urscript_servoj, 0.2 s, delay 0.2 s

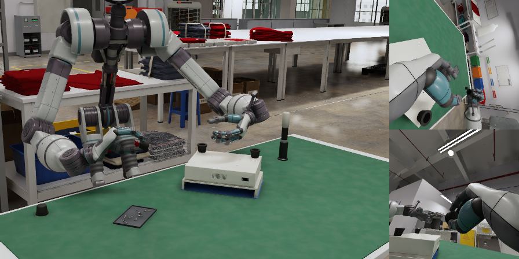R joints 31 24 -9 87 142 -55 -84, 698 -140 192, 31 93 -20, 35 9 93, 24, tips 21 34 153, 33 79 155, 9 80 154. L joints 46 38 -21 87 108 -63 44, 733 165 229, -26 -97 0, -85 23 47, 56, tips 21 -20 153, 34 -96 154, 9 -96 154. Torso joints 500. Base. Camera 2297 -789 715, -84 47 -26, 48 88 3
servoj([0.5410, 0.4270, -0.1650, 1.5166, 2.4781, -0.9562, -1.4609]) # right
rq_move(203) # right
set_thumb([0.021, 0.034, 0.153]) # right
set_index([0.033, 0.079, 0.155]) # right
set_middle([0.009, 0.080, 0.154]) # right
servoj([0.8076, 0.6562, -0.3620, 1.5127, 1.8881, -1.0910, 0.7675]) # left
rq_move(136) # left
set_thumb([0.021, -0.020, 0.153]) # left
set_index([0.034, -0.096, 0.154]) # left
set_middle([0.009, -0.096, 0.154]) # left
set_torso([0.500])
set_base([0.000, 0.000, 0.0000])

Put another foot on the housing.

servoj([0.5764, 0.2638, -0.0732, 1.4132, 2.4918, -1.1447, -1.4906]) # right
rq_move(234) # right
set_thumb([0.022, 0.048, 0.149]) # right
set_index([0.032, 0.072, 0.153]) # right
set_middle([0.008, 0.074, 0.152]) # right
servoj([0.8068, 0.6556, -0.3616, 1.5131, 1.8887, -1.0906, 0.7665]) # left
